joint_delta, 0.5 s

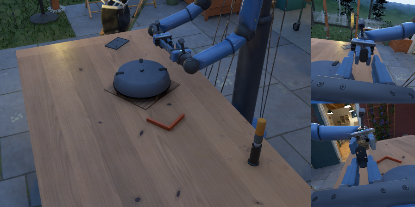R joints 3 -2 74 90 -92 73, 401 -7 975, 1 100 0, 100 -1 0, 22. L joints 9 -1 81 86 -99 76, 404 42 1001, -2 -100 -4, -100 2 -5, 42. Torso joints 802. Base. Camera 1086 1561 1855, -29 -75 -59, -93 37 -1

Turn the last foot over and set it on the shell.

R500499501500500500489 L505488504518502526503 B500500500
